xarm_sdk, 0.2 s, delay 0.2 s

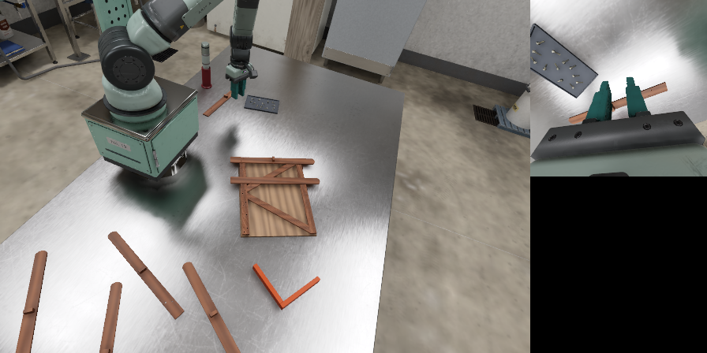R 130 368 99, 0 0 -100, -36 -93 0, 26. Camera 527 -560 773, -16 64 -75, 92 37 12
arm.set_servo_cartesian([130.0, 368.5, 98.6, -179.9, -0.1, -20.8])
arm.set_gripper_position(232)

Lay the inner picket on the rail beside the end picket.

arm.set_servo_cartesian([59.6, 427.5, 88.4, -179.6, 0.1, -8.7])
